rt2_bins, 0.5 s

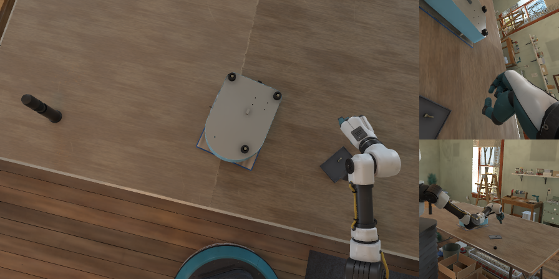R 584 -561 111, 20 -37 -91, 94 34 7, 4, tips 18 33 106, 18 61 108, 7 43 75, -10 40 66, -21 39 59. Base. Camera 463 -45 1259, 18 -5 -98, -28 -96 0

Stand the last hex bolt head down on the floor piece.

0 95 131 95 192 146 99 245 128 128 128 128 128 128 128 128 128 128 128 128 128 128 128 128 128 128
